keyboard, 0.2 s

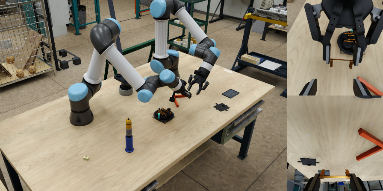R 266 922 1528, 49 72 48, -68 -2 73, 49. L 323 912 1567, -48 76 -44, -72 -5 69, 59. Camera 1067, 0 52 85, 100 0 0

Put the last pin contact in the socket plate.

R> a28 f7 s5 k8 j9 x5 L> d31 f5 w6 i9 q9 x33
